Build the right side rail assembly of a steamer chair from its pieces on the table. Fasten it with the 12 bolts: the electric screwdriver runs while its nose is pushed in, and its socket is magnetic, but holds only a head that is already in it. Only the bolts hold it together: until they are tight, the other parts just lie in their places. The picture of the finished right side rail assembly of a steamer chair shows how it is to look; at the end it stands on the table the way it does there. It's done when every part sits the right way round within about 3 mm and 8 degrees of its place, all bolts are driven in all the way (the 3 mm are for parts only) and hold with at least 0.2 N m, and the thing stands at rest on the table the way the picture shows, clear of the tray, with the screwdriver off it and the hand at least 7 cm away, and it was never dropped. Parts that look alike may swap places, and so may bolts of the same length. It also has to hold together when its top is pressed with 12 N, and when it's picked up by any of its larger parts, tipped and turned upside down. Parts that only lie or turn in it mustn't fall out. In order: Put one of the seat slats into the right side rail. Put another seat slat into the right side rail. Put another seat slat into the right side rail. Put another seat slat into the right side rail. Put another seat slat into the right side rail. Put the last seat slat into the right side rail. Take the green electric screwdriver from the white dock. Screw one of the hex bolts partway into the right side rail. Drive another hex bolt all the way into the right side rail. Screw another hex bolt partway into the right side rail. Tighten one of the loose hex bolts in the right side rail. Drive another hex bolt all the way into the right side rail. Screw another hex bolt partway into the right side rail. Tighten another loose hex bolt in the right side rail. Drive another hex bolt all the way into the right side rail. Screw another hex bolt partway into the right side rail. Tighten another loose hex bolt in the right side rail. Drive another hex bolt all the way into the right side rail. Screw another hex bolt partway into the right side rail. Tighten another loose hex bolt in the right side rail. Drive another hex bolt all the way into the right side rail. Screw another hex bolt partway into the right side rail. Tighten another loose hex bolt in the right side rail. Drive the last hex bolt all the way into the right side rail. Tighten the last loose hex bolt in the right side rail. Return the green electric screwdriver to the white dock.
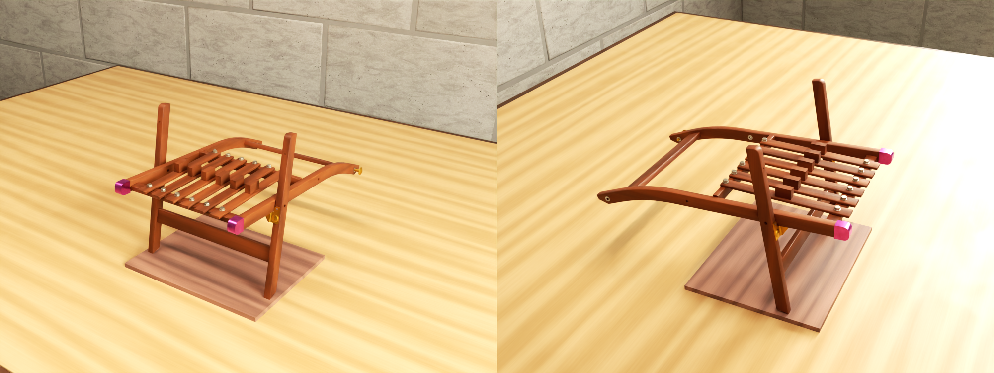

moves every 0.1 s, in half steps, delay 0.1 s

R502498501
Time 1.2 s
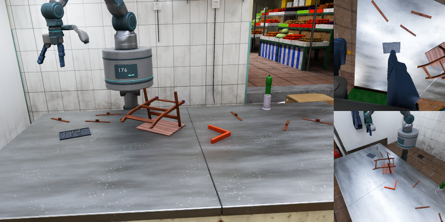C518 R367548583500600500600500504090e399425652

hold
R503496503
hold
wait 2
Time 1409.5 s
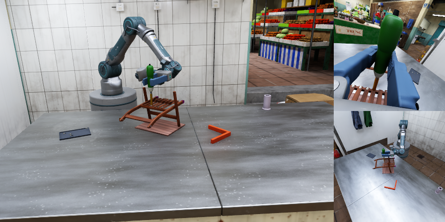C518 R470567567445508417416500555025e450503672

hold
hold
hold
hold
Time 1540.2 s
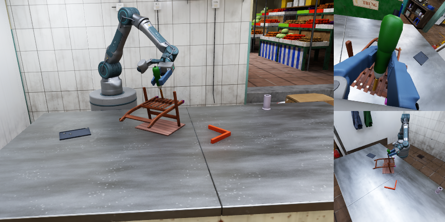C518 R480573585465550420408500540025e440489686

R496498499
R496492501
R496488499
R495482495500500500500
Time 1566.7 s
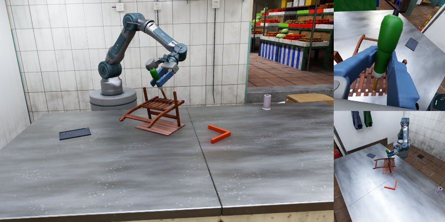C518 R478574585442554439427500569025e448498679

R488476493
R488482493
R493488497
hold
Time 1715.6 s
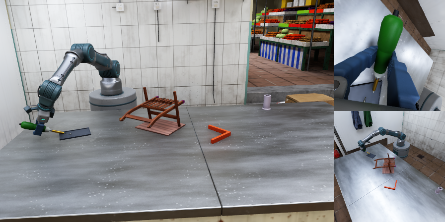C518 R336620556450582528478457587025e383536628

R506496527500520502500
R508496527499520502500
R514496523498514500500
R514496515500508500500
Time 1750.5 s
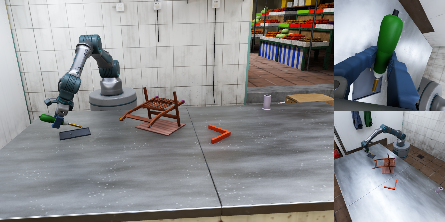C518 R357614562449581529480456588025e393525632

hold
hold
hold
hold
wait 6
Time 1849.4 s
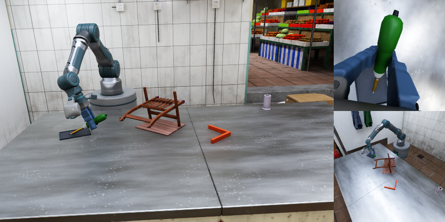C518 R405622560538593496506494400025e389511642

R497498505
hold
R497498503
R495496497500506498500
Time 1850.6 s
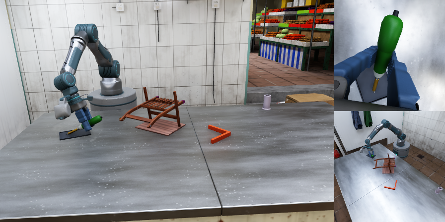C518 R400622555536593490488494401025e387511642

R488498503
hold
R497496503
hold
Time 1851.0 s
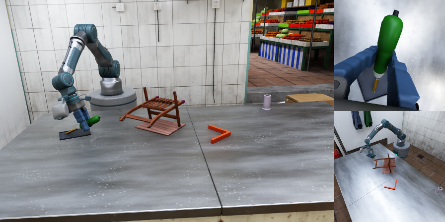C518 R398622555536593490488494401025e386511642

hold
hold
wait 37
R499498502
R492498502
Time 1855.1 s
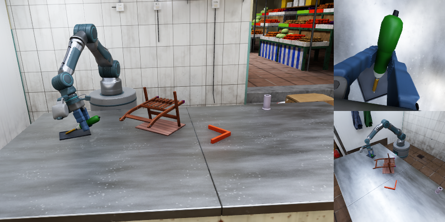C518 R397622555536593490488494401025e385511642

R486498501
R486496501
R489496507500496498500
R493496516500490498500
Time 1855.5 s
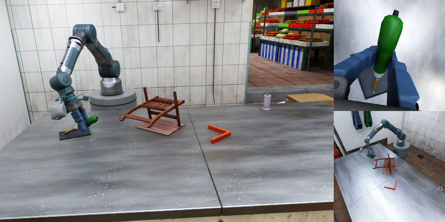C518 R395622556536593490489494401025e384511642

R493498522500482498500
R494498526500478498500
R495498522501482498500
R499496513
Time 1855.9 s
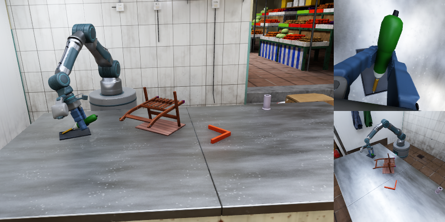C518 R393622560537593495502493400025e383511643

hold
R503498503500500498500
hold
hold
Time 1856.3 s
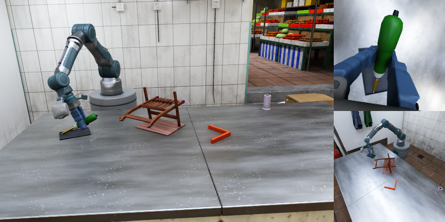C518 R393622560537593495503494400025e383511643

hold
hold
hold
hold
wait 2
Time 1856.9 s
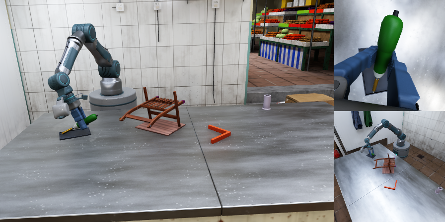C518 R393622560537593495503494400025e383511643

hold
hold
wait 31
R500496500500502498500
R499496494500508498500
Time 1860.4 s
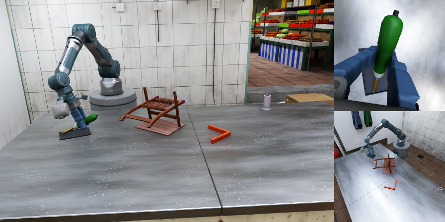C518 R393622560537593495503494400025e383511643

R497496486500514498500
R496496476500524498500
R495498468500530498500
R492498465500534500500
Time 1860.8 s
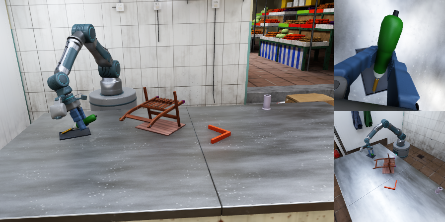C518 R393622557537592491490494401025e383511642

R490498465500534500500
R486498466498534499500
R482496469498534499500
R479496472498534499500
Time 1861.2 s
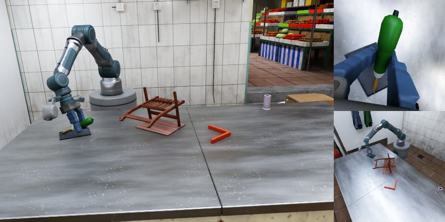C518 R390622549533593482466494406025e383513641

R478496474498532499500
R475496479498532500500
R471496482498532500500
R467496483498532500500
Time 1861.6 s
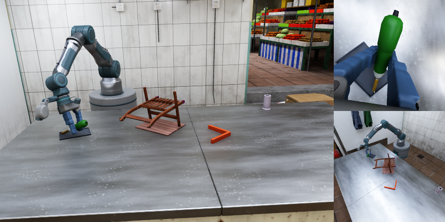C518 R385622544528593475444494417025e382513641

R468496485498532500500
R471496488498530499500
R475496491498526499500
hold
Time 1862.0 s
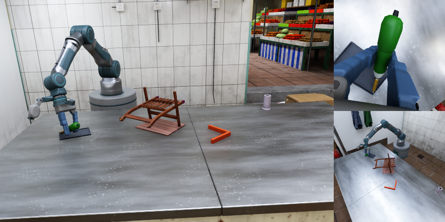C518 R379622541522592469428494431025e381512642

R496496501500504500500
hold
R500496502
hold
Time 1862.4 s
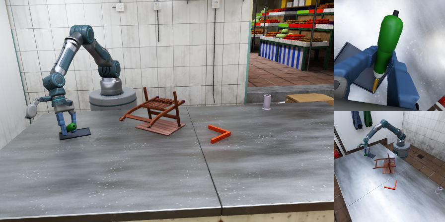C518 R377622541520593468425494434025e381512642

hold
hold
hold
hold
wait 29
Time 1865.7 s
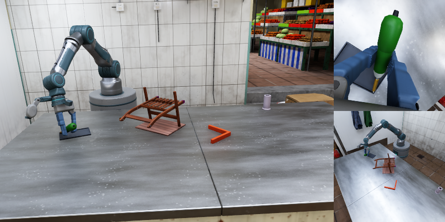C518 R377622541520593468425494434025e381513642

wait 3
R500496502498502500500
R498496500495504503500
R496494499491506506500
hold
hold
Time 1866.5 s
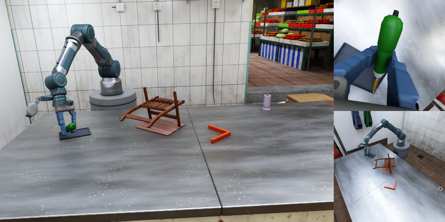C518 R377621541516592464423489437025e382511643

R499498502500500500500
R501496504501498498500
R503498505506494490500
R503498505511490485500
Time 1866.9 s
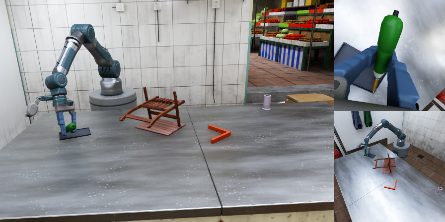C518 R377622541519592466424492436025e381512642

R503500505514488482500
R505500505516488480500
R506500507516488480500
R506500507516488480500
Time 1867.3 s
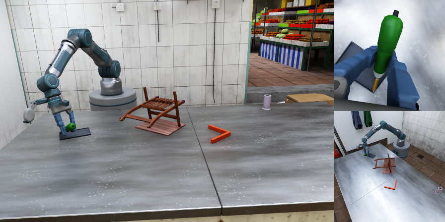C518 R378622541531592478428507431025e378517639

R506498507514486482500
R506498507513488485500
R503498505508492490500
hold
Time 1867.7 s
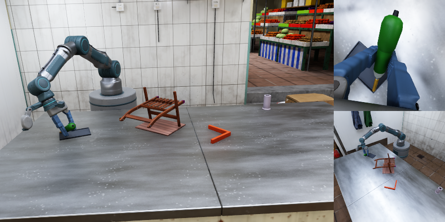C518 R379622542543590491435523427025e374527633

hold
hold
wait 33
R500496502
R502494500
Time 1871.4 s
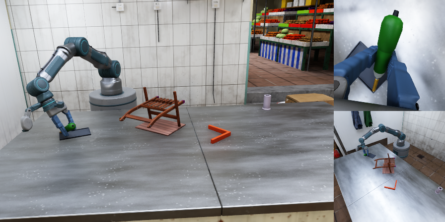C518 R379622542543590491436524427025e373528633

R506490499
R511484495
R517480492
R528476489
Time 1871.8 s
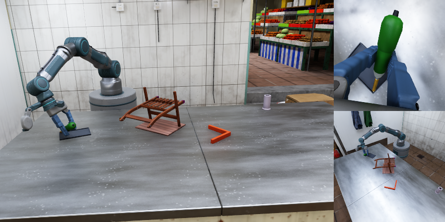C518 R380620541543590491436523427025e374528633

R536476487
R537476489
R529480491
R516486496498500499500
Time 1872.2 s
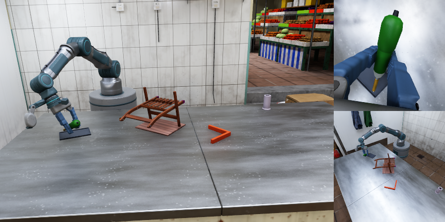C518 R387617538543590491436523427025e378527632

hold
hold
hold
hold
hold
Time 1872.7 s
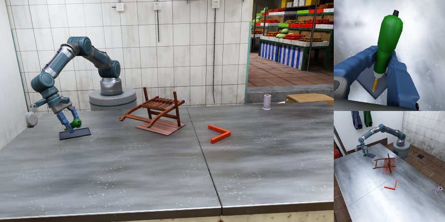C518 R387616538544589490436523426025e378527633

hold
hold
hold
hold
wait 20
